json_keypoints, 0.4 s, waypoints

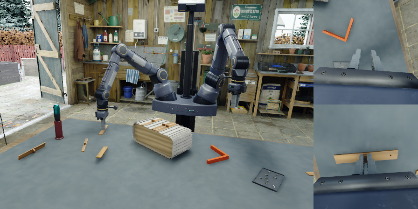R 415 -483 16, 0 0 -100, 98 21 0, 7. L 452 299 254, 0 0 -100, -85 53 0, 24. Base. Camera 1640 137 567, -94 -21 -28, -22 97 3
{"right": {"points": [414.5, -483.6, 136.4, 401.4, -486.1, 16.4, 427.7, -480.5, 16.4]}, "left": {"points": [452.7, 298.4, 373.5, 433.6, 310.1, 253.6, 470.7, 287.0, 253.4]}, "base": [0.0, 0.0, 0.000]}

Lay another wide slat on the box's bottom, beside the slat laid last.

{"right": {"points": [424.5, -437.0, 211.9, 414.0, -434.8, 92.0, 433.9, -433.1, 91.9]}, "left": {"points": [452.7, 298.2, 373.5, 433.6, 310.1, 253.6, 470.8, 287.0, 253.4]}}
